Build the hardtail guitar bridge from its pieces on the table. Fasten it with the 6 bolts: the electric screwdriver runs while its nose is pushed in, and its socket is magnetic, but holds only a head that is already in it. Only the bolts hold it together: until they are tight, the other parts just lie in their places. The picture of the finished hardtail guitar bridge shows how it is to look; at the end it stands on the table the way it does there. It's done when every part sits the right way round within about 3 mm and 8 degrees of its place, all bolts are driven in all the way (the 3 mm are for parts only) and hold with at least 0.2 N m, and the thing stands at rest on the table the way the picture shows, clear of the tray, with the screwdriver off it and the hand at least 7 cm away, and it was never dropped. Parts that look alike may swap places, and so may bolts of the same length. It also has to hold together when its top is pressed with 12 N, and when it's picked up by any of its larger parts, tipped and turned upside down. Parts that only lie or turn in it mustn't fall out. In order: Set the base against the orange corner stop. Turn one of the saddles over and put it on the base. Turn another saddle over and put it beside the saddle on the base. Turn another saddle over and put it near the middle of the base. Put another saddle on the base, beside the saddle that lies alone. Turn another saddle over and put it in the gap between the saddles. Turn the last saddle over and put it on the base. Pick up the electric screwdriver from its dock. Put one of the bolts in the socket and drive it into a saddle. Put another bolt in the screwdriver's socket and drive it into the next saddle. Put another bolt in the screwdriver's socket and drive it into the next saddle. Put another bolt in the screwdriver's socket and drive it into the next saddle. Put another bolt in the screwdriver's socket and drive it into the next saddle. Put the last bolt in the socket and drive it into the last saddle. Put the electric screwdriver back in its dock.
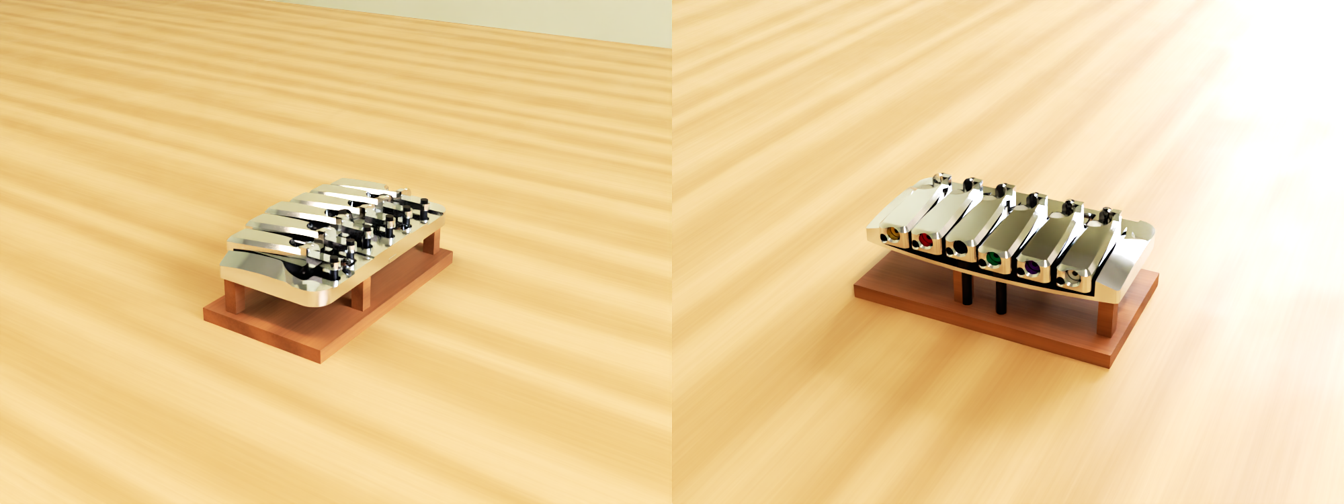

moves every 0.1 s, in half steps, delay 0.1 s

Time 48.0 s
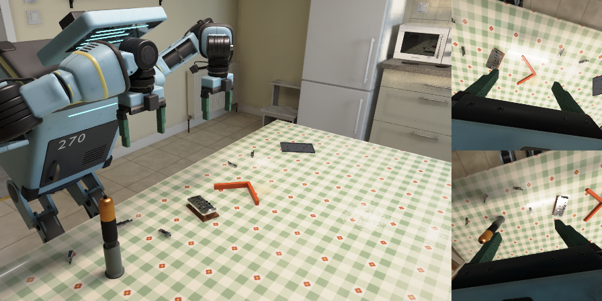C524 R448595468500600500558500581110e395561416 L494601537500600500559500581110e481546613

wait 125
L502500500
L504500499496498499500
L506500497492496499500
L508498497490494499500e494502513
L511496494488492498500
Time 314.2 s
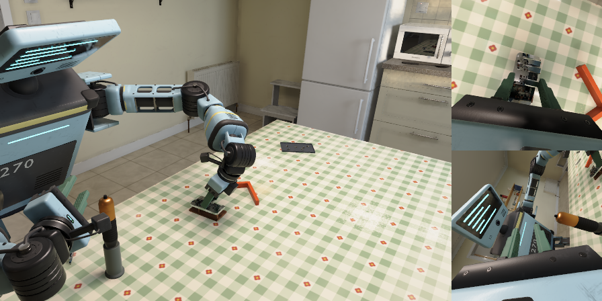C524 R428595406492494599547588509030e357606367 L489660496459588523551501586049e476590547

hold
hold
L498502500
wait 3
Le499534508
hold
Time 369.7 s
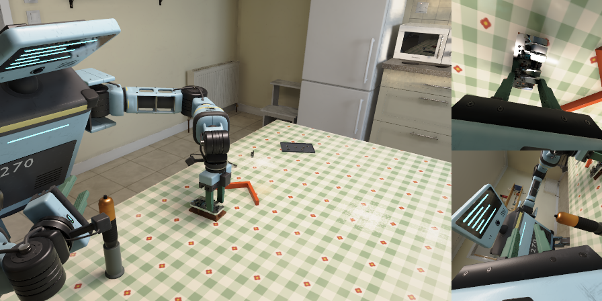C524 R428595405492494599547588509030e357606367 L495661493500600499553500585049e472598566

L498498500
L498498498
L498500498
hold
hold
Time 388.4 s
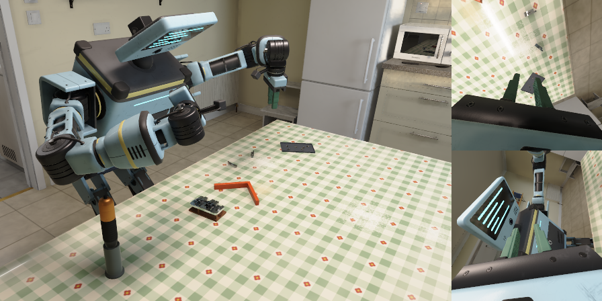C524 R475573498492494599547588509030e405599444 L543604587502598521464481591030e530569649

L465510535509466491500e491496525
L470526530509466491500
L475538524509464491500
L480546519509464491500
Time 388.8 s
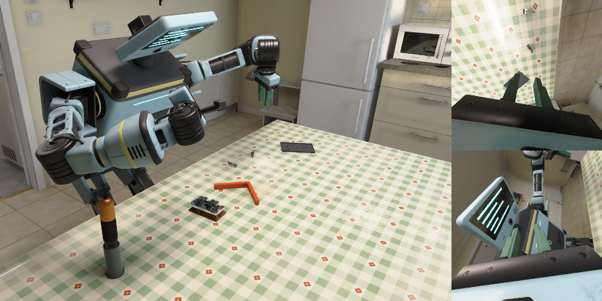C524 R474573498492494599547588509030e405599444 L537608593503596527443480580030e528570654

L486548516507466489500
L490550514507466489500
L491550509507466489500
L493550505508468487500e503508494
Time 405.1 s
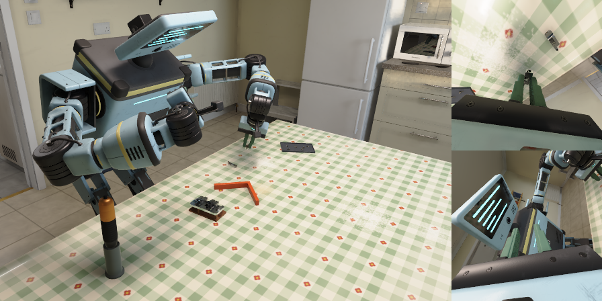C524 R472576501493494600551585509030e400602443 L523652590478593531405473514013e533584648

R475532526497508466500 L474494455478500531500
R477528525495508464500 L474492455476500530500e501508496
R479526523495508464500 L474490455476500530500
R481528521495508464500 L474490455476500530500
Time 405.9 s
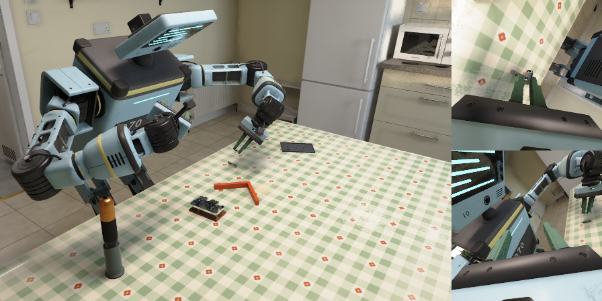C524 R462589512505501600589545495066e387611442 L511648569437578498425441530013e534591645

R490534516493506465500 L475488455473498526500
R496538513491506465500e480516499 L474488455473496526500e503520494
R499540508491506465500 L475486453473496524500
R505540503491506465500 L475484453471496524500
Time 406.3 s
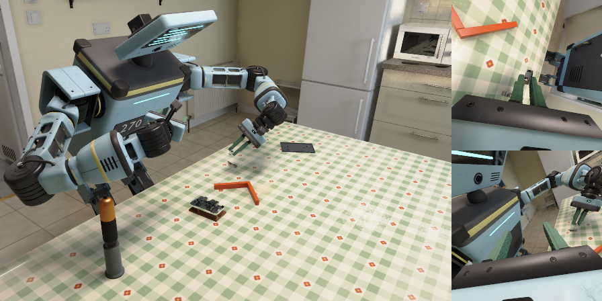C524 R461598515511505599597519489066e383615443 L506646559424563482436435542013e534596643

R508538501491504463500 L477484453471494524500
R514540498489504465500 L477488453471494524500
R520538495489506465500 L477486453471494522500
R523536493489506465500 L477486455471492522500
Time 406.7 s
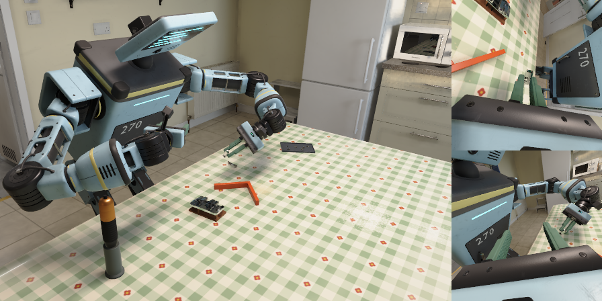C524 R463605514515508598599495485066e381620444 L501643550417546469445435552013e534604641

R525536490489504465500 L480486456471492522500
R527534488487502465500 L479486454471492520500
R526532486487504465500e507512505 L479486454471490520500e494538487
R525530488487504465500 L482484456471488520500
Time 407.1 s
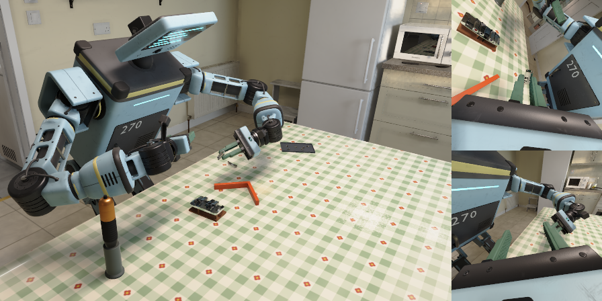C524 R469612512521512597593468484066e383624446 L497639540413525456451440563013e533612638

R525530488485502466500 L484484456471488520500
R525532488485502466500 L481484454471488520500
R527534490485502466500 L477484453471486520500
R529534492485502466500 L475484451474488518500
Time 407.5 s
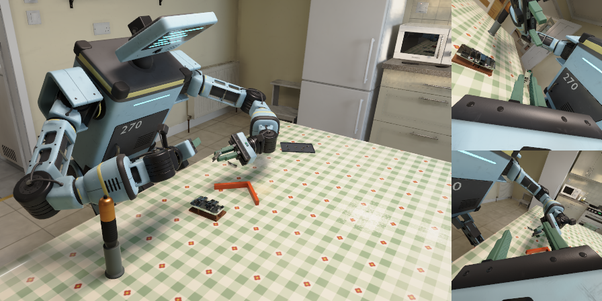C524 R475620510527516595579440487066e385628448 L492636529417498445453449572013e530623634

R533538491485502468500 L475484449480490513500
R536542501486502474500 L477488453485492508500e489526465
R538544515489502481500 L483494466493496505500
R532534524494502489500 L489498481
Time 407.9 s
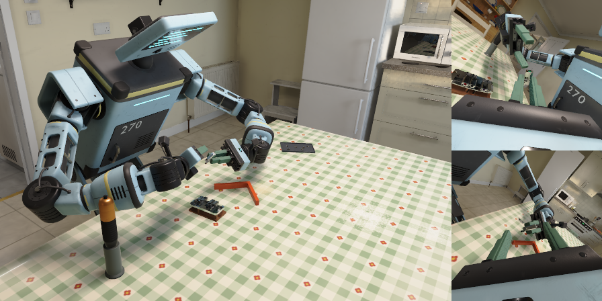C524 R481627509531518593566425493066e390633451 L488633520420486442453455576013e528629627

R518516526
R508504517500500500500
hold
hold
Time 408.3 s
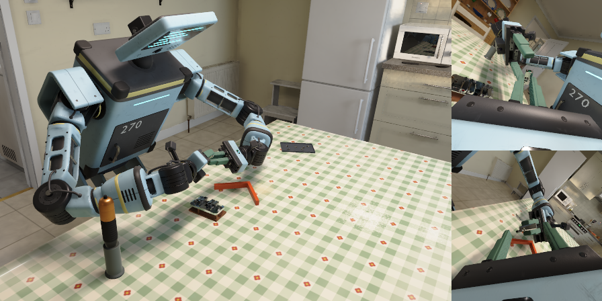C524 R485631514532518593564423493066e392635453 L487633518420485441453454575013e527630627

hold
hold
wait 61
R501502506
R502504516498502500500
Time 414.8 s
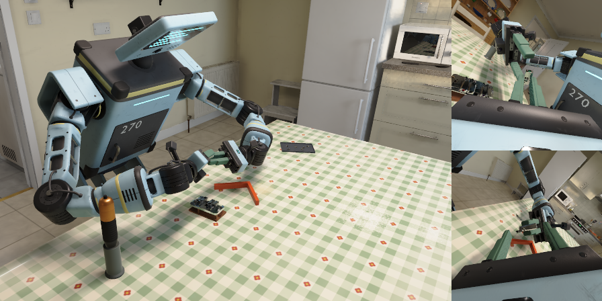C524 R485631514532519593564423493066e392635453 L487633518420486442453454575013e528630627

R505506522
R505506522
R504504514
R503502506
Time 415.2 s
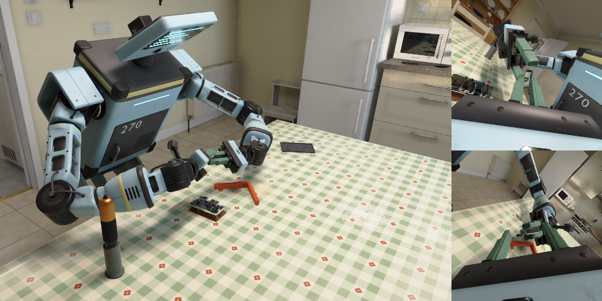C524 R486632518533519593564423494066e393636454 L487633518420486441453454575013e528630627

hold
hold
R500500500500500500476
hold
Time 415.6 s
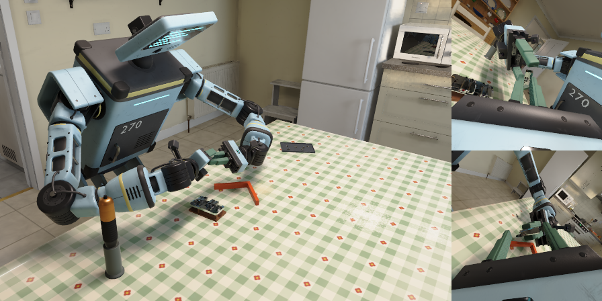C524 R486632518533519593564423494056e394636454 L487633518420486441453454575013e528630627

hold
hold
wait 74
L500498500500500500517
hold
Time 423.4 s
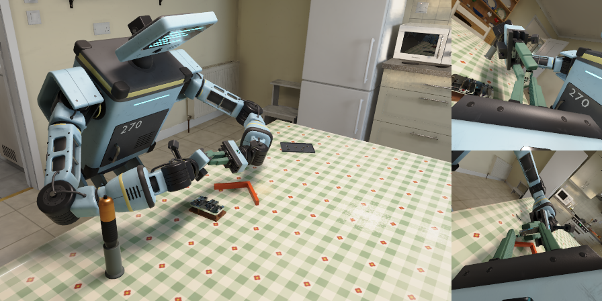C524 R486632518533519593564423494049e394636454 L487633518420486442453454576024e528629627

L500500500
hold
R500498500
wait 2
L505500503
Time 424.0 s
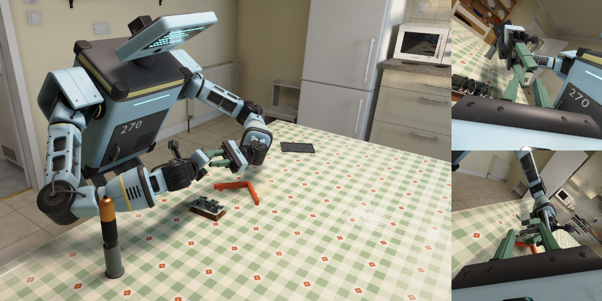C524 R486632518533519593564423494049e394636454 L487633518420486442453454575030e528629627

L514502510
L529500520
L543494532502500500500
L545474534510504499500
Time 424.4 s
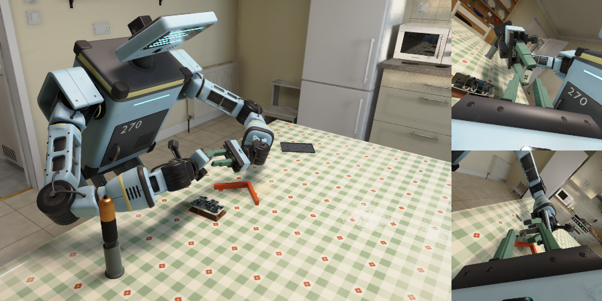C524 R486632518533519593564423494049e394636454 L491633521420486441453454575030e528628630

L532446530520510499500
R501502496498500502500 L517434522530512498500
R503506490496498503500 L508444513534512497500e525424503
R504512487490494503500e513482492 L503452508534510495500
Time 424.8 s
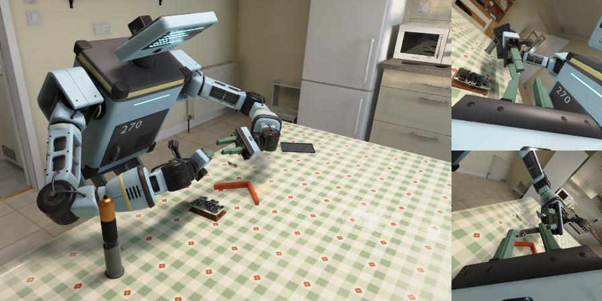C524 R486632518532520592564424494049e394636453 L497622527416496445457442569030e533614633

R502514488485490506500 L501454506536510495500
R502516486477486509500 L501454508536510495500
R500518486473484512500 L501454510536508495500
R500518484471482512500 L504456516535506493500
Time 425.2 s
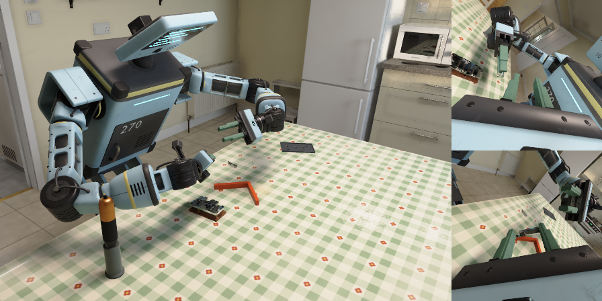C524 R487636515521536591569429513049e400630451 L498611529413515453459425553030e536600631

R499518482469482512500 L505458522535506493500
R499516482469482512500 L506462529535506493500
R499514482469482512500 L509468537535504493500
R499516482471482512500 L510476545535502491500
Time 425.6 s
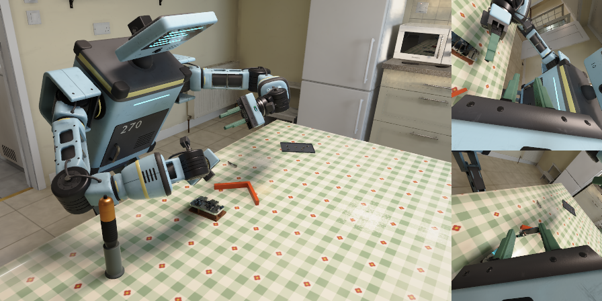C524 R487640511505557582571440537049e409622451 L499603535412530463457416532030e536589632

R501516480471482512500 L511482549537502491500
R501516480471480512500 L513488551537500491500
R499516480469480512500 L515496552535500489500e493462521
R499516482469482512500 L515502552535500487500
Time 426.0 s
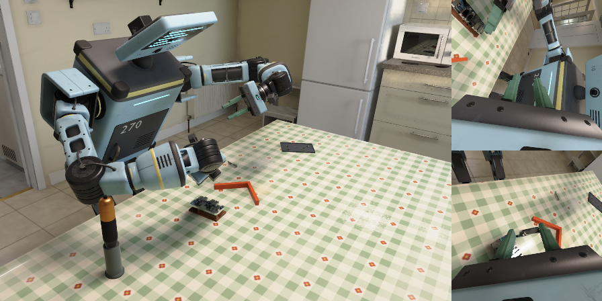C524 R487643507491571570569455556049e419615453 L502600545415543471452413512030e535580637

R501516480471482512500 L513504553535498487500
R501518480472482514500 L514510555535496487500
R499514482472480514500 L514510557535496487500
R499514482471480512500e539468517 L512516555534496485500
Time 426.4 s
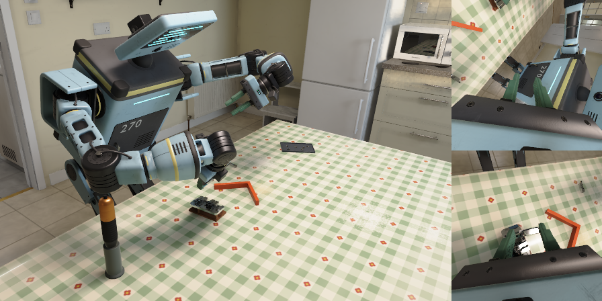C524 R487647502473584548563478575049e427609457 L505602558420558484443419485030e533575642

R499516482471480512500e537460517 L513524551532494485500e491482519
R500520484475484512500e533462518 L512532545532494483500
R500526486479486509500e527468516 L510538541532494483500
R500532488487492506500 L509548533532492481500
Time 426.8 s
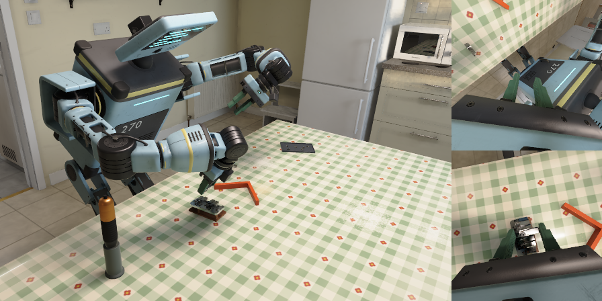C524 R487651499462588529555496584049e435602461 L507607567427569495437430466030e531572646

R501528494 L511550523529492480500
R500520498 L510552515529490480500
L508554511529490480500
L505554507527490480500e503488477
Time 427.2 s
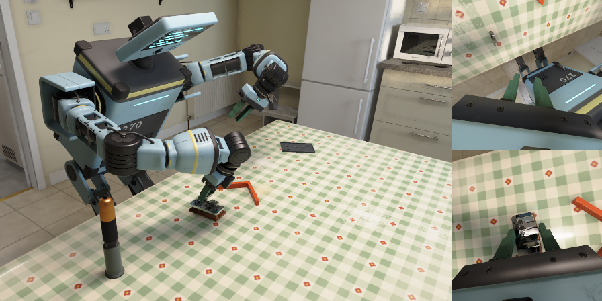C524 R487656498460588525553500585049e435603462 L509620572439579508431452446030e531572644

L507556505527488478500
L507556505527488476500
L507558505525488476500
L505558505523488475500
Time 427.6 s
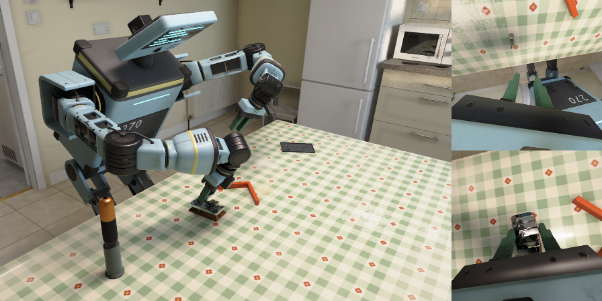C524 R487656498460588525553500585049e435602462 L511631574450584519430473433030e532570638

L505564505523488475500e501494465
L505568505519488477500
L503568506514490484500
L503556506509494491500
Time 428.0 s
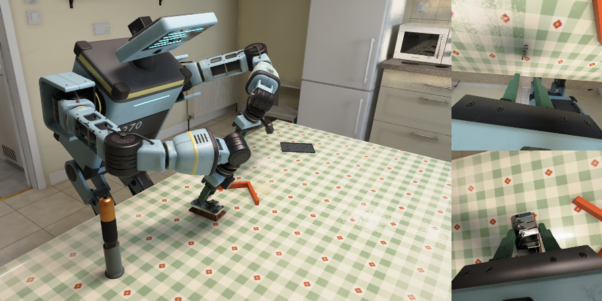C524 R487656498460588525553500585049e435603462 L512647575463588529435498424030e533571631

L501540504503498495500
L500520502
hold
hold
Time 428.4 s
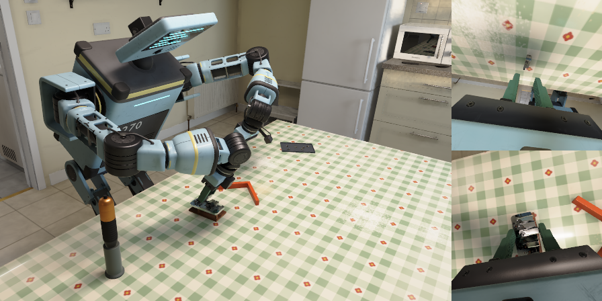C524 R487656498460588525553500585049e435603462 L512652576464588530435500424030e534573630

hold
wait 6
L500502500
hold
hold
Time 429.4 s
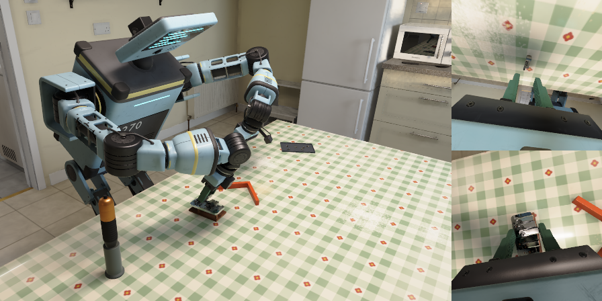C524 R487656498460588525553500585049e435603462 L512652576464588530435500424030e534573630

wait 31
R500502500
R500504500
R500506500
R500506500
R500506500
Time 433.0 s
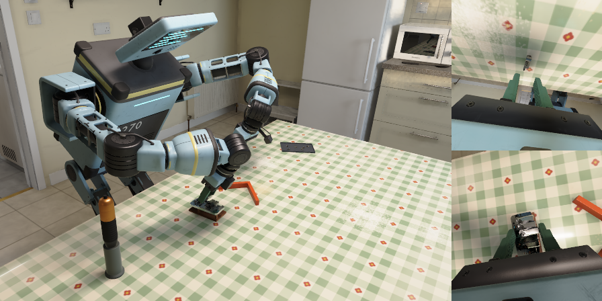C524 R487657498460588525553500585049e435603462 L512652576464588530435500424030e534573630

hold
R500504500
R500504500
R500506500
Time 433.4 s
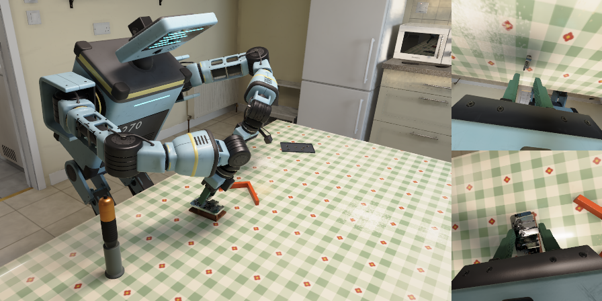C524 R487658498460588525553500585049e435604462 L512652576464588530435500424030e534573630

hold
R500506500
R500506500
R500506500
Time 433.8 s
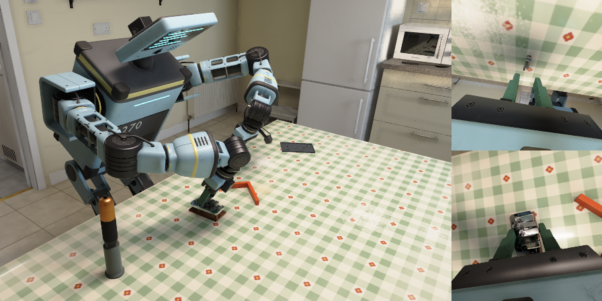C524 R487659498460588525553500585049e435605462 L512652576464588530435500424030e534573630

R500504500
R500506500e502494502
R500506500
R500504500
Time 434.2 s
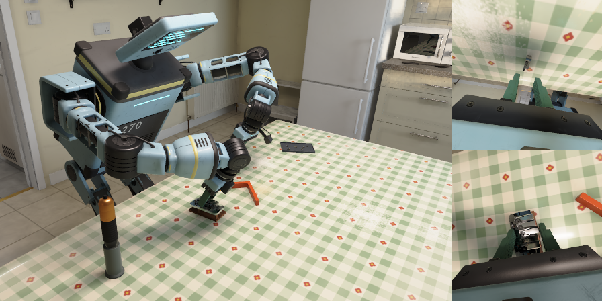C524 R487660498460588525553500585049e436604462 L512652576464588530435500424030e534573630

R500500500 L500500500
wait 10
R500498500
hold
hold
